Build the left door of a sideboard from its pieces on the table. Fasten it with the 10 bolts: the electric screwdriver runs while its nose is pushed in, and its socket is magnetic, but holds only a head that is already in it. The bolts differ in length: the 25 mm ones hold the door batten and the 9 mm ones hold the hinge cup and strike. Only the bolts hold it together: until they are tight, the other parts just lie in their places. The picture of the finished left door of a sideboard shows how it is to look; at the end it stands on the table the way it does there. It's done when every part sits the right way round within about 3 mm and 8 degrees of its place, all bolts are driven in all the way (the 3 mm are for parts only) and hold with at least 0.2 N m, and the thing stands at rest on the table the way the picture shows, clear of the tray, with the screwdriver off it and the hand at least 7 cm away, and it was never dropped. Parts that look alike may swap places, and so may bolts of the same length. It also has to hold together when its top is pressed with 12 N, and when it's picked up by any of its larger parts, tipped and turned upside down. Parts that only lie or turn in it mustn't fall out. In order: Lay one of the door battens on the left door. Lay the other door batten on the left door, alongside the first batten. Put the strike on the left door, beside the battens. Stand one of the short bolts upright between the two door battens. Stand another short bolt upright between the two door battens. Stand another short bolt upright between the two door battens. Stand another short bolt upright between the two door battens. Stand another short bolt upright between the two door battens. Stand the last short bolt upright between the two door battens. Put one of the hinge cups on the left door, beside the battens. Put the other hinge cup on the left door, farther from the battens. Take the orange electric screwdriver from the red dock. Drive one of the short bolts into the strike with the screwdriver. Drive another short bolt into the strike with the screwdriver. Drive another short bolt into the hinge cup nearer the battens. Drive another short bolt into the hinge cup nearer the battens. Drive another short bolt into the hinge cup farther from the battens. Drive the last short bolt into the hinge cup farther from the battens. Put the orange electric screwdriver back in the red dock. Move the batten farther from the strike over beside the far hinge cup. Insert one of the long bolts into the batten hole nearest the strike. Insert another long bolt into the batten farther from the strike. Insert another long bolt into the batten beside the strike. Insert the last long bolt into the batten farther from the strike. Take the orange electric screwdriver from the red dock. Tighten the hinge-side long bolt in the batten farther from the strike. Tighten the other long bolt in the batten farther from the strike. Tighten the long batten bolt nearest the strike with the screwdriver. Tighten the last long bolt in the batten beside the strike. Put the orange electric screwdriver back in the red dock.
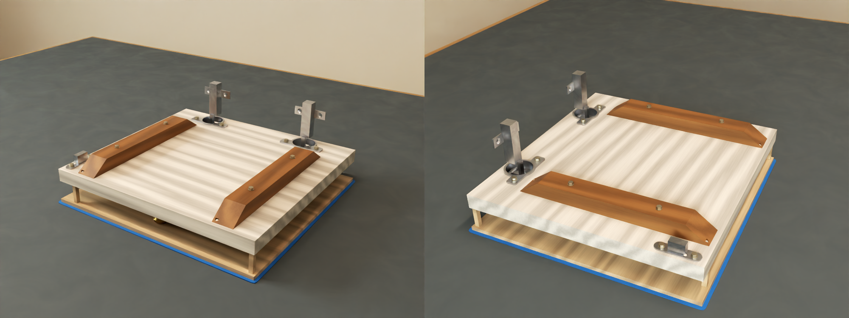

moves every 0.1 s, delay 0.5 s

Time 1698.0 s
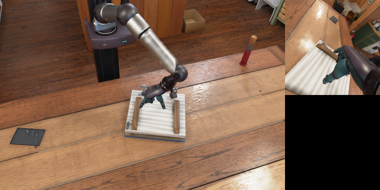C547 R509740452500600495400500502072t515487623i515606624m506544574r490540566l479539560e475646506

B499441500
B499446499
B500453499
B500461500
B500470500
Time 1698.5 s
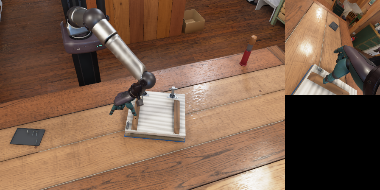C547 R473740440500600495400500502072t515487623i515606624m506544574r490540566l479539560e440646495

B499479500
B500489500
hold
hold
hold
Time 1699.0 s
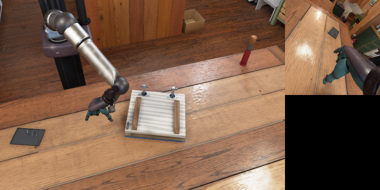C547 R448741433500600495400500502072t515487623i515606624m506544574r490540566l479539560e417646487

hold
hold
hold
hold
hold
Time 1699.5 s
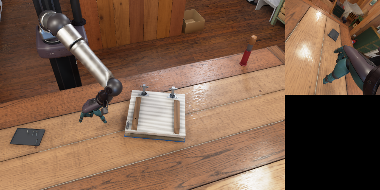C547 R445741431500600495400500502072t515487623i515606624m506544574r490540566l479539560e415646487

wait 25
R498497502t500513502i500493502
R497489505t500517500i500489501
R494482508499498499500t500515498i500487501
R487480513496493498500t500510493i500488495
R480483516494487497500t501511486i500488487
R476489517493482496500t501510485i501487483
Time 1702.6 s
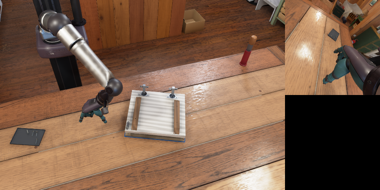C547 R445740431500600495400500502072t515488623i515605624m506544574r490540566l479539560e414646487

R476494515492479496500t501512489i501490487
R477498512492478497500t501512495i501490494
R478500510492478499500t501511498i501490499
R477501508492478500500t501510499i501488500
R477502507493478501500i501489500
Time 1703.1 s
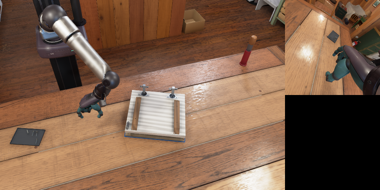C547 R439734436504599489401503489034t516513612i516581613m506544574r490540566l479539560e407632492

R478502506494478502500i500495500
R479503505494478503500t500504500i500496500
R479503505494478503500t500499500i501496499r500500499
R480504505494477504500t500505496i502487494m500500498r500500498l500500498
R480504506495478505500t502515492i504481489m500500497r500500497l501500497
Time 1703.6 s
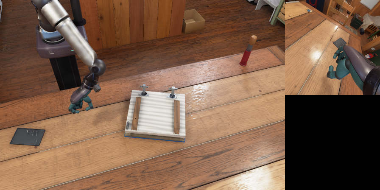C547 R430734440511597480410502457010t517529606i518564608m506543574r490540566l479539560e399620500

R480504505495478506500t502519490i504483489m500500497r500500497
R481503505496478506500t499498502i498509505m500500502r500500502l500500501
R481503504496478506500t499496503i498510505m500500502r500500502
R482504503496478507500m500500502
R482505503496478507500t500497503m500500501r500501501l500500501
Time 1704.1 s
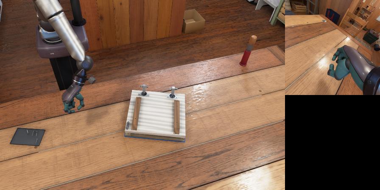C547 R423735441513596476427493432001t518533604i519554605m506543573r490540565l479539559e396615505

R482505503496478508500
R482505503497478508500
R482504502497478508500
R483504502497478508500
R482504502497478508500
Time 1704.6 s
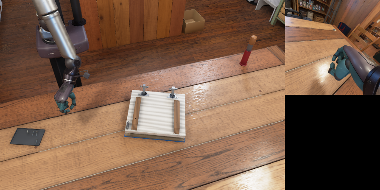C547 R414738443512596474458482411002t517535605i518560608m506543574r490540566l479539559e393613506

R482504502498478509500
R482503501498478509500
R483504501498479509500
R484504500498479509500
R484505501499478509500
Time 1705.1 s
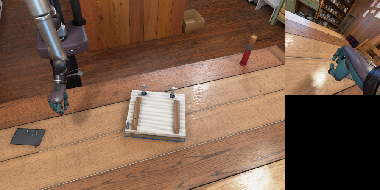C547 R407740443508596473491474404003t518534607i518560608m506543574r490540566l479539560e385614504

R484505501499478509500
R484506501499478509500
R483506501499478509500
R483506501500478509500
R483505500500478509500
